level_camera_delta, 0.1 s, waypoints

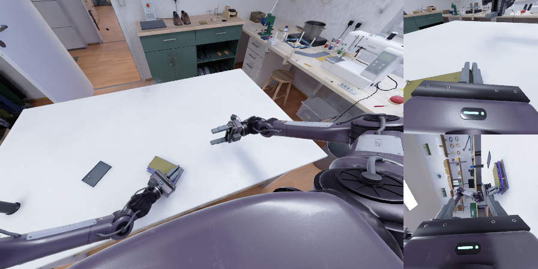R 53 488 344, -95 -1 -33, -1 100 0, 78. L -109 607 246, 58 23 78, 77 15 -62, 6. Base. Camera 657, 0 81 59, 100 0 0

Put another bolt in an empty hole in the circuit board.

R500500500499500499500 L499500500499500500498 B500500500
